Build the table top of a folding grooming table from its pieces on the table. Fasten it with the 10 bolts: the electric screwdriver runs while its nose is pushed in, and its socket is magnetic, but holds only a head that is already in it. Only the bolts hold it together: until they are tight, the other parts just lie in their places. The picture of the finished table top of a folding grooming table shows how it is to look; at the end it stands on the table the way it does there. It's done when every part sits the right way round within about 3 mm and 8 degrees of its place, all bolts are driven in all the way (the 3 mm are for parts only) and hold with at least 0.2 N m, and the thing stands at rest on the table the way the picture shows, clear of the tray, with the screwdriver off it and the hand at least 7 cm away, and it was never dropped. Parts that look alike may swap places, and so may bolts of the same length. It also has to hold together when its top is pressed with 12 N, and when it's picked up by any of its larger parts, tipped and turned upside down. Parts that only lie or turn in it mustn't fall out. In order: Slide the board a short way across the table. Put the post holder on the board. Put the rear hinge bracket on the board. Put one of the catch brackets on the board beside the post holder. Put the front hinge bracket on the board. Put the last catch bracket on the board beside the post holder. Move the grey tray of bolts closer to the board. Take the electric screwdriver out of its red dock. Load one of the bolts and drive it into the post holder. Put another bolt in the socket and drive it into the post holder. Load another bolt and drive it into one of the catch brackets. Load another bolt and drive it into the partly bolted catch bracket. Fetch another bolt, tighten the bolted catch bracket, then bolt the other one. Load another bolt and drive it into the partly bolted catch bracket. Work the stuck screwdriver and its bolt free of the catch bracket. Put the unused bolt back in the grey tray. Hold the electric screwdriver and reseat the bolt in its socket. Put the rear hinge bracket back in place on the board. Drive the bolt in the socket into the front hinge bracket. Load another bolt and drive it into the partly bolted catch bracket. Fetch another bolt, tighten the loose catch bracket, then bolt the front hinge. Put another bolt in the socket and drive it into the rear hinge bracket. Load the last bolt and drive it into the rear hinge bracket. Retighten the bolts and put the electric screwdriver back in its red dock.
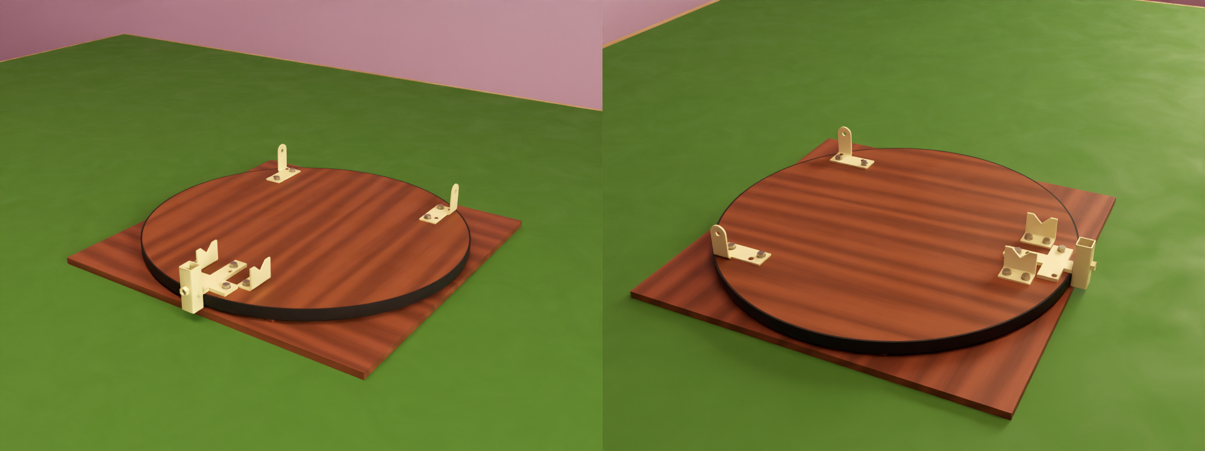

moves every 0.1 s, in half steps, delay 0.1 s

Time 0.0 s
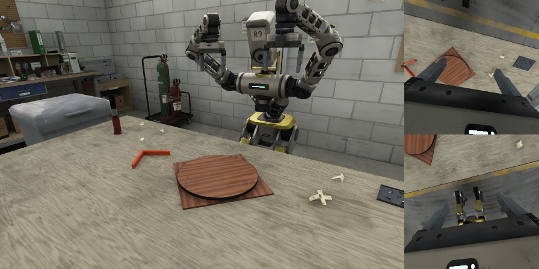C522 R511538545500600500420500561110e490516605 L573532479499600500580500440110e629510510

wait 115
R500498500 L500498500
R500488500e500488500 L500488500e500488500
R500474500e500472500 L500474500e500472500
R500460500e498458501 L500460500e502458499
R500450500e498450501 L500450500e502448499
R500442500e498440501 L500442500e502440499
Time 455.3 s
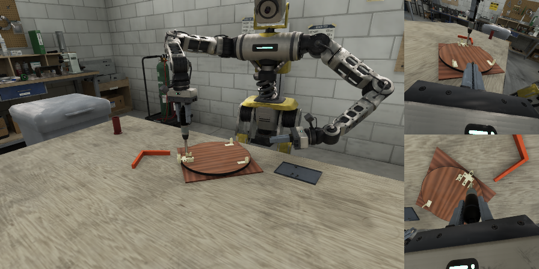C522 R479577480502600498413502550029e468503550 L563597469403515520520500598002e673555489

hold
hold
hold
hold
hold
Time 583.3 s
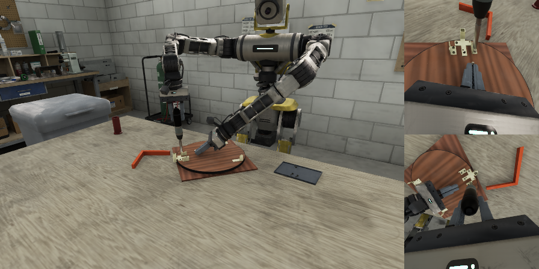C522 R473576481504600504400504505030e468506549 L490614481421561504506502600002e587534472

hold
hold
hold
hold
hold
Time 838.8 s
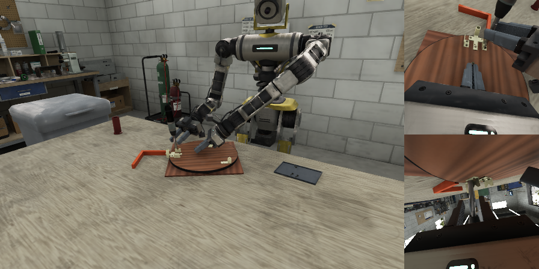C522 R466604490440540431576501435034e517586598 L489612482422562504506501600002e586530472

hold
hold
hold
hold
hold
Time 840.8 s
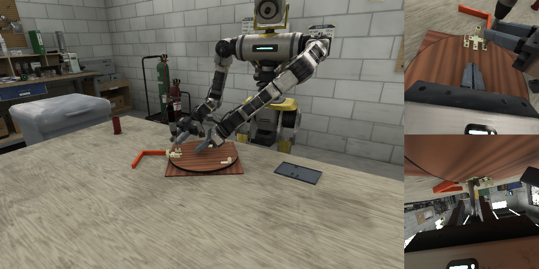C522 R466604490440540431576501435034e517586598 L489612482422562504506501600002e586530472

hold
hold
hold
hold
hold
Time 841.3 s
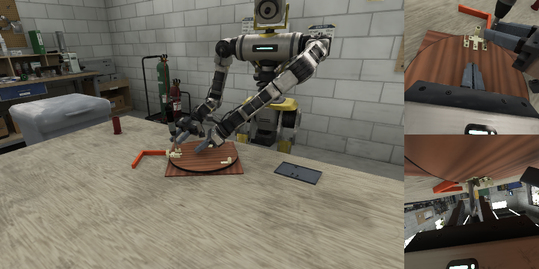C522 R466604490440540431576501435034e517586598 L489612482422562504506501600002e586530472

hold
hold
hold
hold
hold
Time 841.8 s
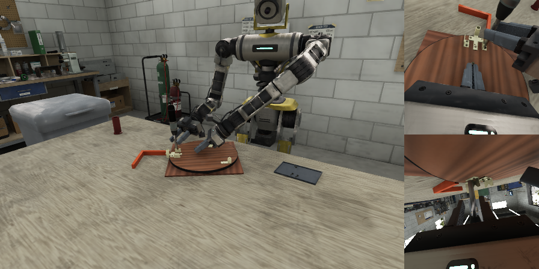C522 R466604490440540431576501435034e517586598 L489612482422562504506501600002e586530472

hold
hold
hold
hold
hold
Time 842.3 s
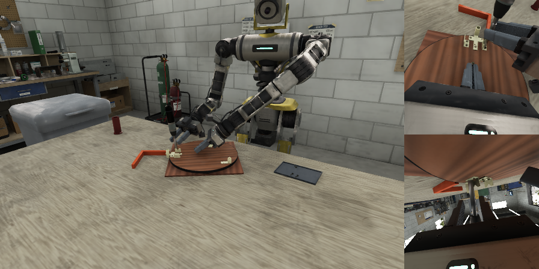C522 R466604490440540431576501435034e517586598 L489612482422562504506501600002e586530472

L503496500
L510492500
L520486497
L530478498
R505496504 L536472498
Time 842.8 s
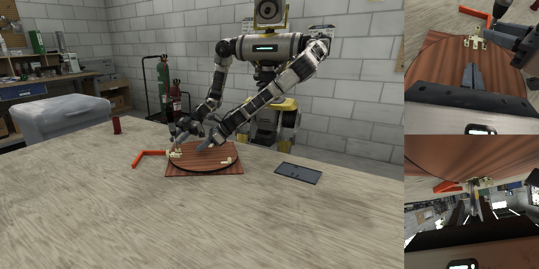C522 R466604490440540430576501435034e517586598 L491610482422562504506501600002e588528470

R510492510 L540466501
R515488517 L542466499
R517484523 L543466498
R520482525 L540470498
R524482527500500500496 L533474498
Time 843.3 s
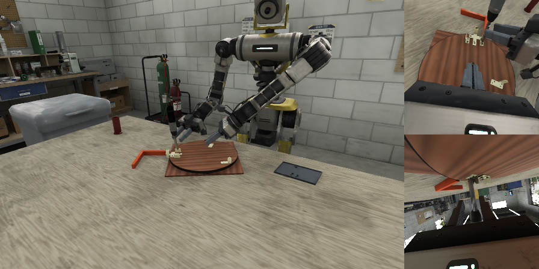C522 R469601494440539430576501435034e518585602 L502602481422562504506501600002e596518464

R523482525499500498500 L523482498
R521482522498500497485 L513490498
R516486515492502493500 L506496498
R512490506485504489485
R508492497478504484500
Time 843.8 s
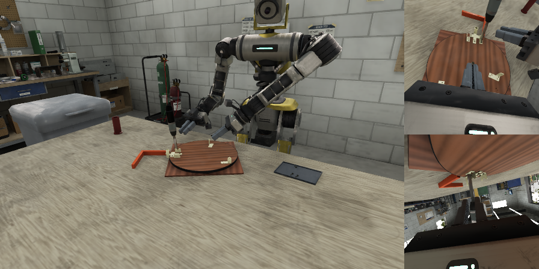C522 R475597500441539430576497435015e521584609 L508597481422562504506501600002e601513462

R503492490472504478500
R502494486470504475500
R503496483470506475500e533508488
R504496482468504474500
R503494483468504474500
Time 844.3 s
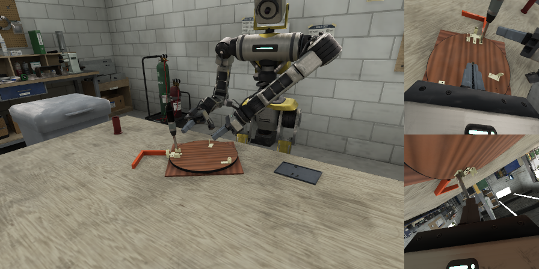C522 R476595497445532423569467436000e527585608 L508597481422562504506501600002e601513462

R502494486470502472500
R503494483471502474500
R503494483471500474500
R503496483472500471500
R502496486472500471500
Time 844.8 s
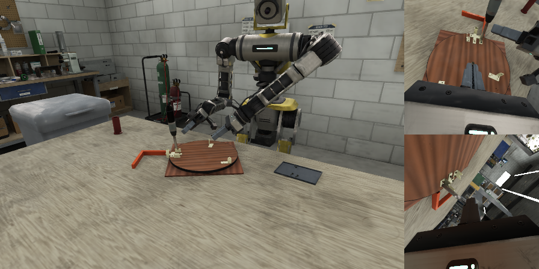C522 R477594493450523416556434449000e531586605 L508597481422562504506501600002e601513462

R504496485473498470500
R504494485473498470500
R504494485473498470500
R504494485473496470500
R504494485475494469500
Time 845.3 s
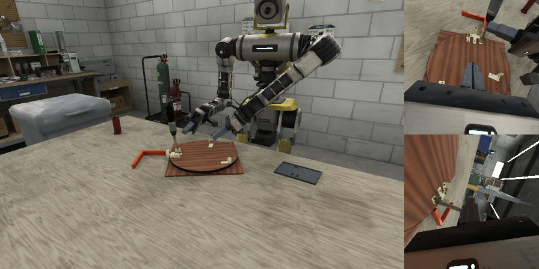C522 R478592489456513411534411470000e531586603 L508597481422562504506501600002e601513462

R504494485476494470500
R504496485476496470500
R501496484477496472500
R499498486482494476500
R498502484488496484500
